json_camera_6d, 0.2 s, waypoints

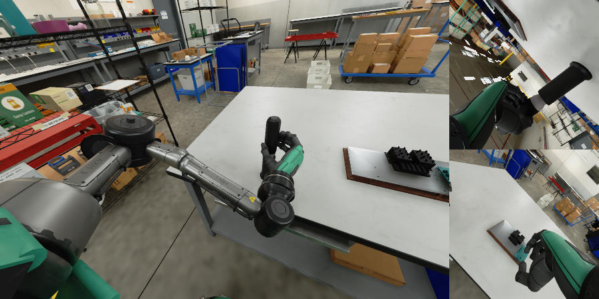R 481 -5 150, 11 75 65, 19 -66 73, 10, tips 18 30 106, 17 65 108, 6 43 74, -10 41 66, -22 39 59. L 136 -13 432, -25 -62 74, -97 20 -15, 28, tips 15 -25 124, 21 -68 125, 4 -68 125, -12 -67 122, -28 -65 109. Base. Head 26 28. Camera 434, -11 -75 -65
{"right": {"position": [0.481, -0.005, 0.150], "rotation": [-0.976, -0.041, 0.213, 0.186, -0.659, 0.729], "gripper": 0.010, "thumb": [0.018, 0.030, 0.106], "index": [0.017, 0.065, 0.108], "middle": [0.006, 0.043, 0.074], "ring": [-0.010, 0.041, 0.066], "little": [-0.022, 0.039, 0.059]}, "left": {"position": [0.136, -0.013, 0.432], "rotation": [0.056, 0.755, 0.653, -0.967, 0.205, -0.155], "gripper": 0.028, "thumb": [0.015, -0.025, 0.124], "index": [0.021, -0.068, 0.125], "middle": [0.004, -0.068, 0.125], "ring": [-0.012, -0.067, 0.122], "little": [-0.028, -0.065, 0.109]}, "base": [0.000, 0.000, 0.000], "head": [0.448, 0.484]}

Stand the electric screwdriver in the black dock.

{"right": {"position": [0.481, -0.005, 0.150], "rotation": [-0.976, -0.041, 0.213, 0.186, -0.659, 0.728], "gripper": 0.009, "thumb": [0.018, 0.030, 0.106], "index": [0.018, 0.064, 0.108], "middle": [0.006, 0.044, 0.074], "ring": [-0.010, 0.041, 0.065], "little": [-0.021, 0.039, 0.059]}, "left": {"position": [0.136, -0.013, 0.431], "rotation": [0.054, 0.757, 0.652, -0.967, 0.203, -0.156], "gripper": 0.014, "thumb": [0.014, -0.033, 0.122], "index": [0.021, -0.063, 0.124], "middle": [0.004, -0.066, 0.124], "ring": [-0.012, -0.066, 0.122], "little": [-0.028, -0.065, 0.109]}, "base": [0.000, 0.000, 0.000], "head": [0.447, 0.484]}
